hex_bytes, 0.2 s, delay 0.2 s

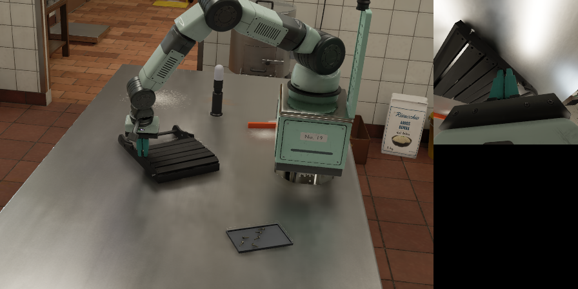R -177 815 1672, 0 95 30, -100 0 0, 6. Camera 874, 3 42 91, 100 -6 0

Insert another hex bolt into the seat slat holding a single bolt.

7FD806801800800800F0B
